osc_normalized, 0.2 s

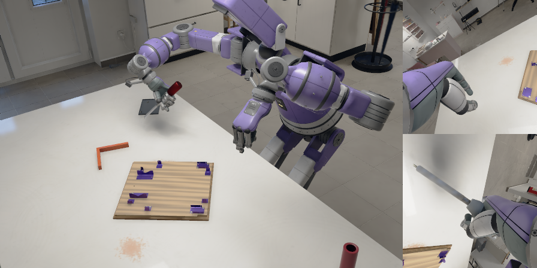R 403 -265 144, 12 86 -50, -81 -21 -55, 0, tips 35 64 102, 20 41 64, 6 40 64, -10 38 59. L 471 331 319, 0 0 -100, -97 -25 0, 5, tips 15 -32 124, 15 -62 125, 7 -44 74, -10 -41 66. Base. Camera 1051 1084 983, -43 -72 -55, -84 54 -6

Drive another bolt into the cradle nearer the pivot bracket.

[0.188, 0.206, 0.064, 0.079, 0.075, -0.159, 1.00, 0.000, 0.000, 0.000, -0.001, 0.006, 0.005, 0.000, 0.000, 0.000, 0.000, 0.000, 0.000, 0.000, 0.000, 0.000, 0.000, 0.000, 0.000, 0.89, 0.000, 0.000, 0.000, 0.000, 0.000, 0.000, 0.000, 0.000, 0.000, 0.000, 0.000, 0.000, 0.000, 0.000, 0.000]
